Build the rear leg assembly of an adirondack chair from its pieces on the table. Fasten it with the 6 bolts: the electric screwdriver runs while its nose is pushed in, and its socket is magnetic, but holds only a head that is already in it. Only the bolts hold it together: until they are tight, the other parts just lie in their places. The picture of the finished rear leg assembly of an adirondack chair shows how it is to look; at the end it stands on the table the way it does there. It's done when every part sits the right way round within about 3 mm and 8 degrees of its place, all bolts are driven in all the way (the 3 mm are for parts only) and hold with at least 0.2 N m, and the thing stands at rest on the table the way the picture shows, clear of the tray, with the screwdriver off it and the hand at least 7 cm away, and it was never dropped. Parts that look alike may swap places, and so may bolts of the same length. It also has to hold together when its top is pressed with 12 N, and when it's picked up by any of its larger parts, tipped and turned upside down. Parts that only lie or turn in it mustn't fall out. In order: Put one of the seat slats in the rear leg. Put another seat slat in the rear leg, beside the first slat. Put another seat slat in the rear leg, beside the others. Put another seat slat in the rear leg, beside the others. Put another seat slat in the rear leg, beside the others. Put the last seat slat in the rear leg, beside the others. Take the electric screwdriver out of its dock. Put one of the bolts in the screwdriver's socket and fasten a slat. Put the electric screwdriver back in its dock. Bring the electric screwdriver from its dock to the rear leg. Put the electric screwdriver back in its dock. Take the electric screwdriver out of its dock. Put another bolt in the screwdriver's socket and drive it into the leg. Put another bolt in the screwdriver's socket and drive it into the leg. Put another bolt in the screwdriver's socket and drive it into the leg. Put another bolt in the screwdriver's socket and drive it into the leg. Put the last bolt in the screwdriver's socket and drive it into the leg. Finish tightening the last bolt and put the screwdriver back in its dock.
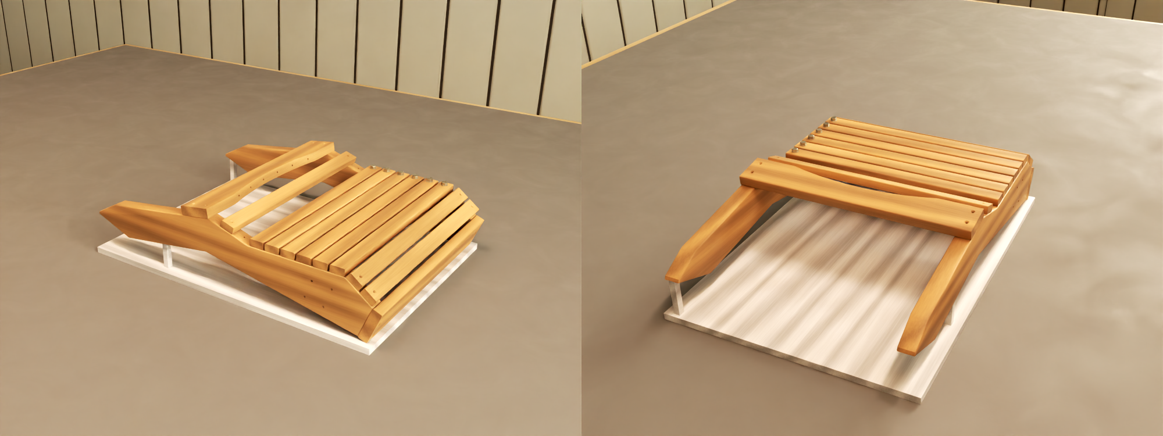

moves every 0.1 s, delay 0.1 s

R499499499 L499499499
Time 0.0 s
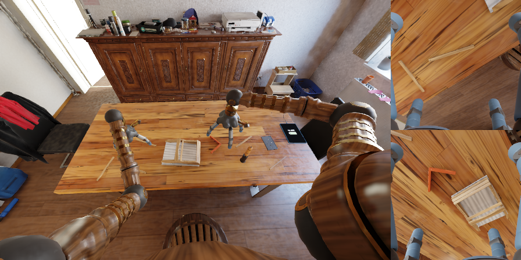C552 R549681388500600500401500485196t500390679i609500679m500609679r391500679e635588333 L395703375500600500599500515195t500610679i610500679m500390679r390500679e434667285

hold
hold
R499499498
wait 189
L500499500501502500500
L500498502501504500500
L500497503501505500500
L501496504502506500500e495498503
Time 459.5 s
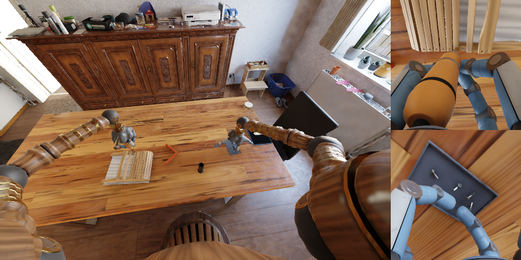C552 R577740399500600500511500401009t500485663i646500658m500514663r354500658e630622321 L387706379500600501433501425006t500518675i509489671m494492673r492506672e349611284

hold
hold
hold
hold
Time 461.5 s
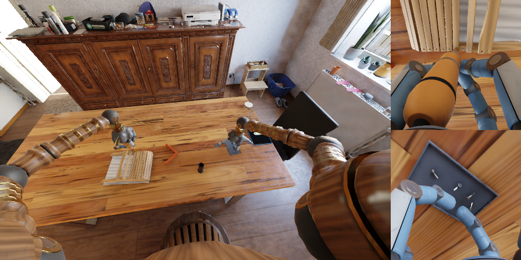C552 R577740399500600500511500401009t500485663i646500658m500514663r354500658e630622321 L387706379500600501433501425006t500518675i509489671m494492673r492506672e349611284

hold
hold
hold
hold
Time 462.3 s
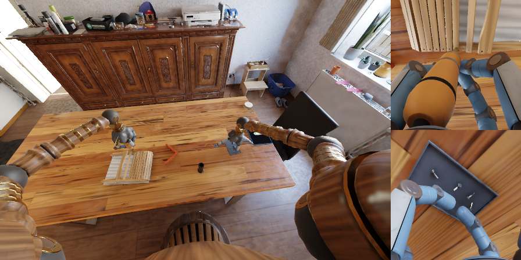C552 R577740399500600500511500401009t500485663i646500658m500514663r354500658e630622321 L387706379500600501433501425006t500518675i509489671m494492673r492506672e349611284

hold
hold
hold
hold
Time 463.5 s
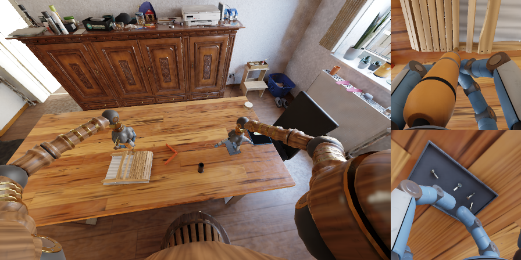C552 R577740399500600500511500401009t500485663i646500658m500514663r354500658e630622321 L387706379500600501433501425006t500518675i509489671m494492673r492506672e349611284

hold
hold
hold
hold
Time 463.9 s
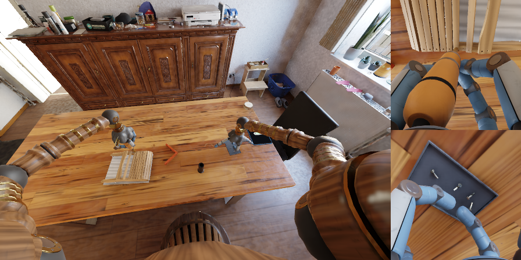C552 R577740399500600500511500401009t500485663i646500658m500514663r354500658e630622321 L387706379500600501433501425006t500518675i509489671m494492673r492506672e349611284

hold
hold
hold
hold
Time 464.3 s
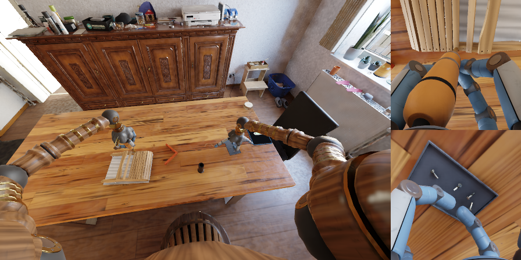C552 R577740399500600500511500401009t500485663i646500658m500514663r354500658e630622321 L387706379500600501433501425006t500518675i509489671m494492673r492506672e349611284

hold
hold
hold
hold
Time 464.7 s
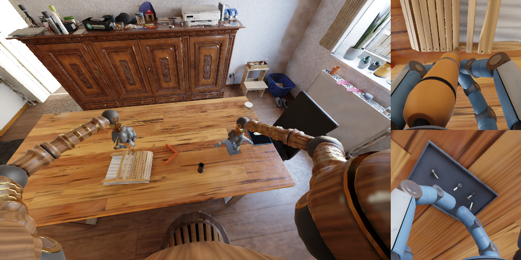C552 R577740399500600500511500401009t500485663i646500658m500514663r354500658e630622322 L387706379500600501433501425006t500518675i509489671m494492673r492506672e349611284

hold
hold
hold
hold
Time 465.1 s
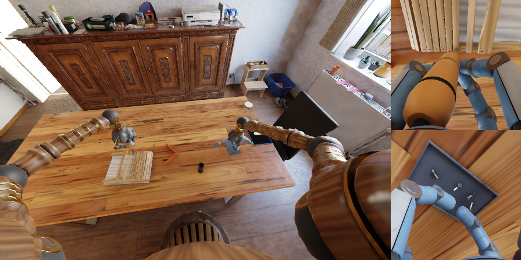C552 R577740399500600500511500401009t500485663i646500658m500514663r354500658e630622321 L387706379500600501433501425006t500518675i509489671m494492673r492506672e349611284

hold
hold
hold
hold
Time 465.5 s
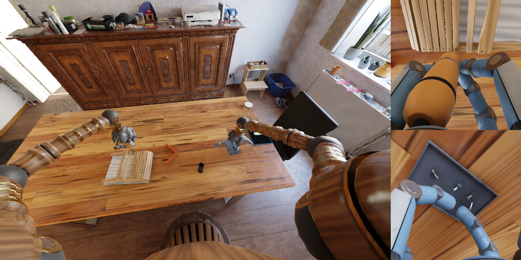C552 R577740399500600500511500401009t500485663i646500658m500514663r354500658e630622322 L387706379500600501433501425006t500518675i509489671m494492673r492506672e349611284

hold
hold
hold
hold
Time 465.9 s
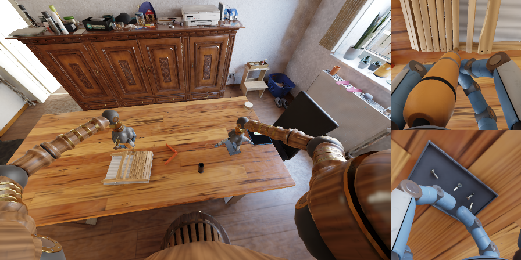C552 R577740399500600500511500401009t500485663i646500658m500514663r354500658e630622322 L387706379500600501433501425006t500518675i509489671m494492673r492506672e349611284

hold
hold
hold
hold
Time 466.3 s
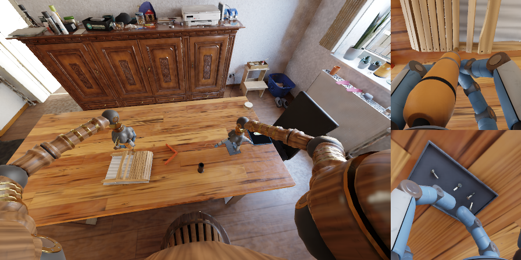C552 R577740399500600500511500401009t500485663i646500658m500514663r354500658e630622322 L387706379500600501433501425006t500518675i509489671m494492673r492506672e349611284

hold
hold
hold
hold
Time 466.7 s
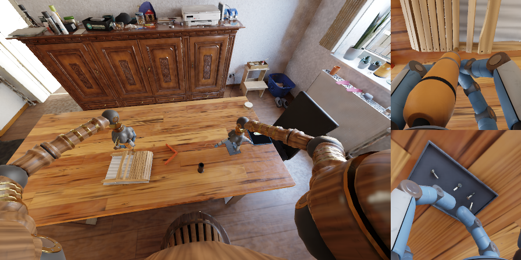C552 R577740399500600500511500401009t500485663i646500658m500514663r354500658e630622321 L387706379500600501433501425006t500518675i509489671m494492673r492506672e349611284

hold
hold
hold
hold
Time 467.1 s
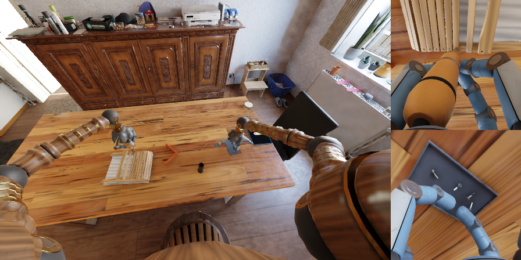C552 R577740399500600500511500401009t500485663i646500658m500514663r354500658e630622321 L387706379500600501433501425006t500518675i509489671m494492673r492506672e349611284

hold
hold
hold
hold
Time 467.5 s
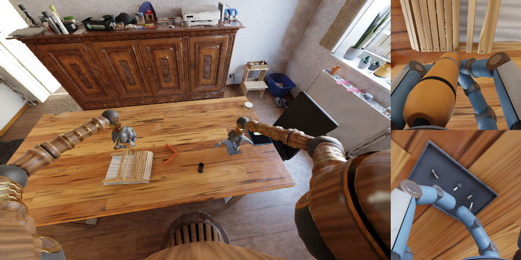C552 R577740399500600500511500401009t500485663i646500658m500514663r354500658e630622322 L387706379500600501433501425006t500518675i509489671m494492673r492506672e349611284

hold
hold
hold
hold
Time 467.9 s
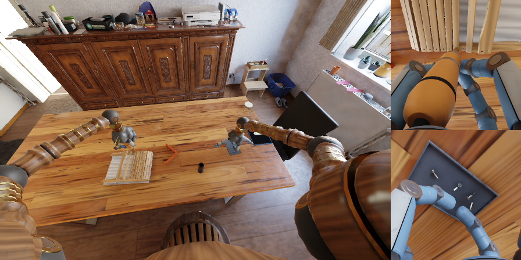C552 R577740399500600500511500401009t500485663i646500658m500514663r354500658e630622322 L387706379500600501433501425006t500518675i509489671m494492673r492506672e349611284

hold
hold
hold
hold
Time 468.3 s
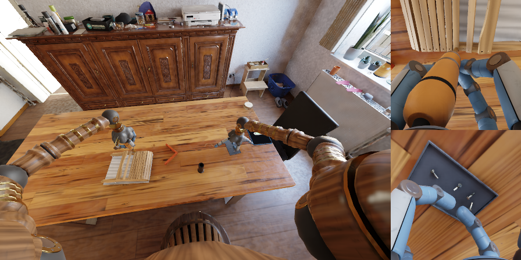C552 R577740399500600500511500401009t500485663i646500658m500514663r354500658e630622322 L387706379500600501433501425006t500518675i509489671m494492673r492506672e349611284

hold
hold
hold
hold
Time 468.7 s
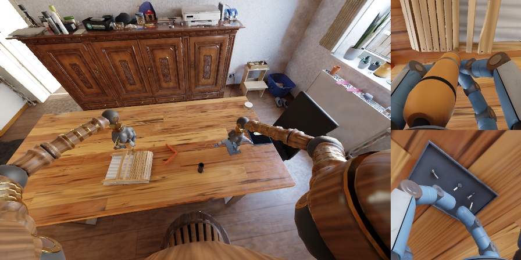C552 R577740399500600500511500401009t500485663i646500658m500514663r354500658e630622321 L387706379500600501433501425006t500518675i509489671m494492673r492506672e349611284

hold
hold
hold
hold
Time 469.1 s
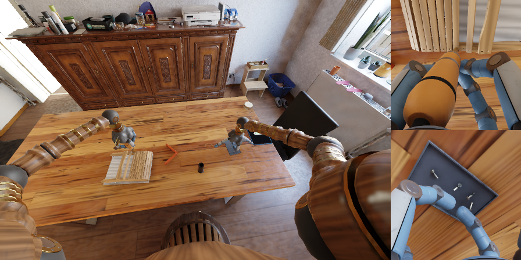C552 R577740399500600500511500401009t500485663i646500658m500514663r354500658e630622322 L387706379500600501433501425006t500518675i509489671m494492673r492506672e349611284

hold
hold
hold
hold
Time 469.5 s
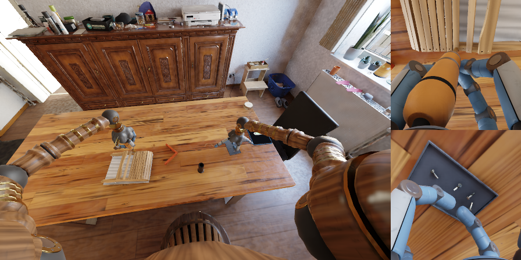C552 R577740399500600500511500401009t500485663i646500658m500514663r354500658e630622322 L387706379500600501433501425006t500518675i509489671m494492673r492506672e349611284

hold
hold
hold
hold
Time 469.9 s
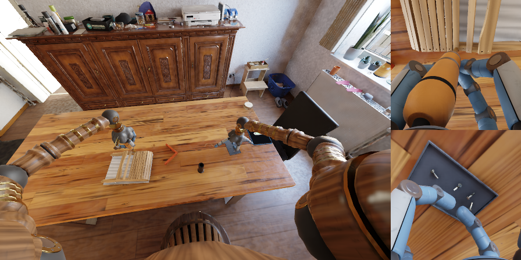C552 R577740399500600500511500401009t500485663i646500658m500514663r354500658e630622322 L387706379500600501433501425006t500518675i509489671m494492673r492506672e349611284

hold
hold
hold
hold
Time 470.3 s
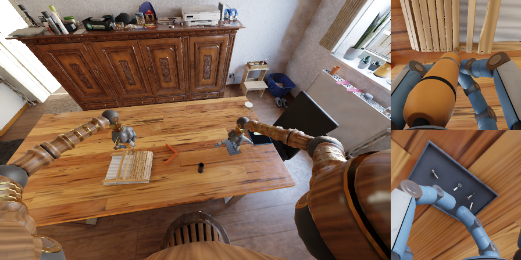C552 R577740399500600500511500401009t500485663i646500658m500514663r354500658e630622322 L387706379500600501433501425006t500518675i509489671m494492673r492506672e349611284

hold
hold
hold
hold
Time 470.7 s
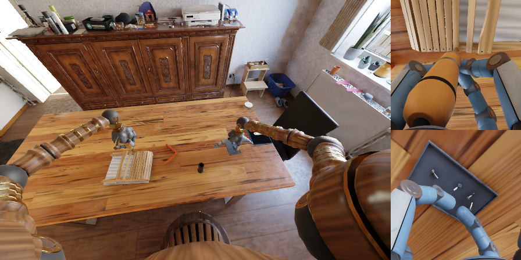C552 R577740399500600500511500401009t500485663i646500658m500514663r354500658e630622322 L387706379500600501433501425006t500518675i509489671m494492673r492506672e349611284

hold
hold
hold
hold
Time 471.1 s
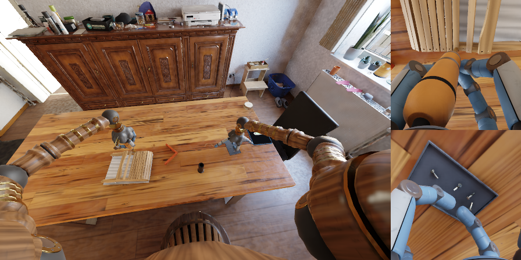C552 R577740399500600500511500401009t500485663i646500658m500514663r354500658e630622322 L387706379500600501433501425006t500518675i509489671m494492673r492506672e349611284

hold
hold
hold
hold
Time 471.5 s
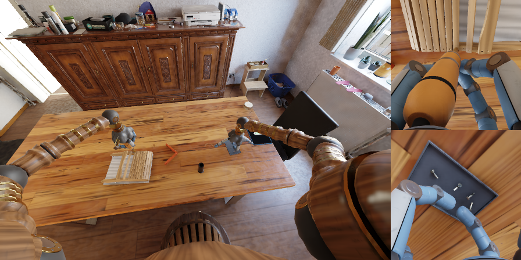C552 R577740399500600500511500401009t500485663i646500658m500514663r354500658e630622322 L387706379500600501433501425006t500518675i509489671m494492673r492506672e349611284

hold
hold
hold
hold
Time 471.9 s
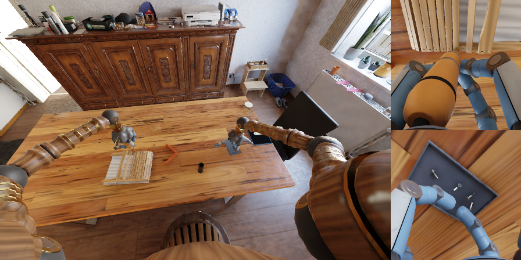C552 R577740399500600500511500401009t500485663i646500658m500514663r354500658e630622322 L387706379500600501433501425006t500518675i509489671m494492673r492506672e349611284

hold
hold
hold
hold
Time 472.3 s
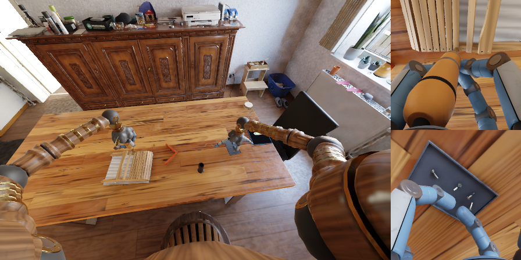C552 R577740399500600500511500401009t500485663i646500658m500514663r354500658e630622322 L387706379500600501433501425006t500518675i509489671m494492673r492506672e349611284

hold
hold
hold
hold
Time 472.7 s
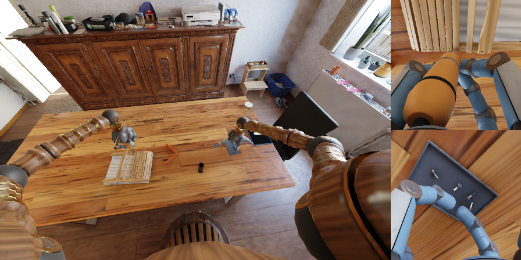C552 R577740399500600500511500401009t500485663i646500658m500514663r354500658e630622322 L387706379500600501433501425006t500518675i509489671m494492673r492506672e349611284

hold
hold
hold
hold
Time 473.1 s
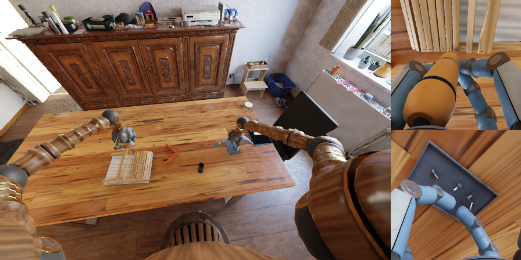C552 R577740399500600500511500401009t500485663i646500658m500514663r354500658e630622322 L387706379500600501433501425006t500518675i509489671m494492673r492506672e349611284

hold
hold
hold
hold
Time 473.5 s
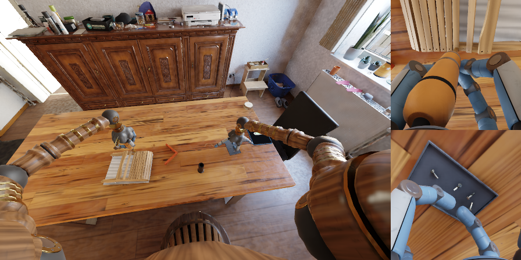C552 R577740399500600500511500401009t500485663i646500658m500514663r354500658e630622322 L387706379500600501433501425006t500518675i509489671m494492673r492506672e349611284

hold
hold
hold
hold
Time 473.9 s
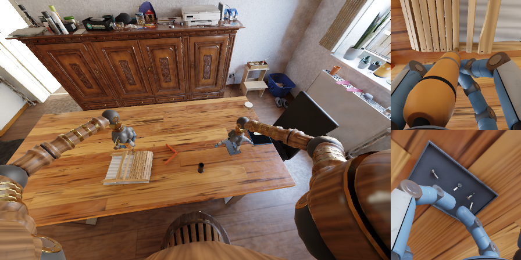C552 R577740399500600500511500401009t500485663i646500658m500514663r354500658e630622322 L387706379500600501433501425006t500518675i509489671m494492673r492506672e349611284

hold
hold
hold
hold
